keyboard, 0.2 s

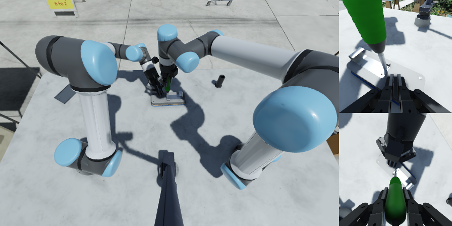R -11 642 527, -1 100 1, 65 0 76, 31. L -61 780 554, 41 62 -67, -86 0 -52, 8. Camera 845, 0 89 46, 100 0 0

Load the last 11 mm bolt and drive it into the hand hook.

R> x10
